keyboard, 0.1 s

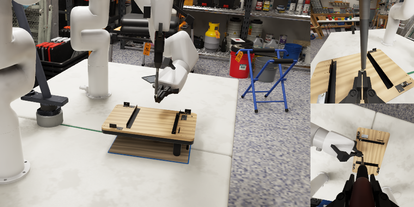R 27 251 1062, 0 100 1, 0 1 -100, 34. L 41 448 1084, -46 36 -81, -87 0 49, 2. Camera 610, 2 40 91, 100 -5 0

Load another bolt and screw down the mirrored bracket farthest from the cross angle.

R> x34 L> r2 x2
